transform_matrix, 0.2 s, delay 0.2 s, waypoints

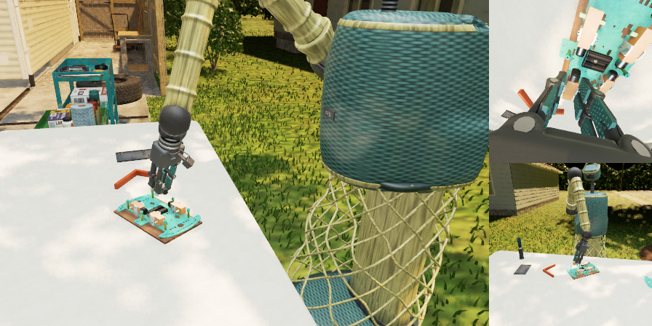R 696 -94 90, 19 -30 -93, 85 53 1, 25. Base. Camera 777 937 599, -29 -87 -40, -95 31 3
matrix: -0.495 0.847 0.194 0.696 0.792 0.532 -0.298 -0.094 -0.356 0.006 -0.934 0.090; gripper: 0.025
base: 0.000 0.000 0.000

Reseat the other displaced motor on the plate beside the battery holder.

matrix: -0.495 0.847 0.194 0.696 0.792 0.532 -0.299 -0.095 -0.356 0.006 -0.934 0.082; gripper: 0.015
base: 0.000 0.000 -0.001
